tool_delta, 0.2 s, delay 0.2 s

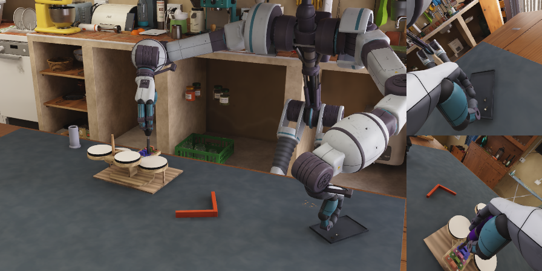R -197 594 1626, 0 100 -1, -11 -1 -99, 24, tips 22 37 152, 33 80 154, 9 82 154. L 376 758 1204, 4 100 1, -54 3 -84, 0, tips 24 -45 133, 27 -72 135, 9 -54 93. Base. Camera 1547, 0 37 93, 100 0 0

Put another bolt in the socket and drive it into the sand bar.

R502499499500500500485t501528490i498490497m500484493 L500500500500500500501t500499500i500500500m500500500 B500500500
